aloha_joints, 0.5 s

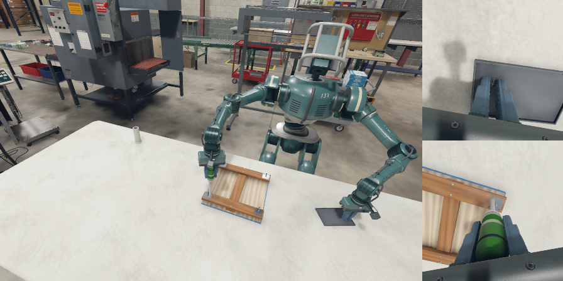R joints 91 32 -94 37 94 -88 -24, 627 -366 952, 1 0 -100, 50 -87 0, 31. L joints 54 47 -71 88 66 -81 56, 478 270 776, 0 0 -100, 30 -95 0, 10. Torso joints 393. Base. Camera 1263 -159 1595, -78 -26 -56, -34 94 4
[0.941, 0.813, -1.240, 1.529, 1.158, -1.409, 0.985, 0.09, 1.580, 0.553, -1.644, 0.647, 1.632, -1.528, -0.426, 0.28, 0.393, 0.000, 0.000, 0.000]

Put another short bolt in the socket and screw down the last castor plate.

[0.991, 0.820, -1.212, 1.534, 1.191, -1.472, 0.970, 0.09, 1.582, 0.554, -1.644, 0.650, 1.632, -1.530, -0.425, 0.00, 0.393, 0.000, 0.000, 0.000]
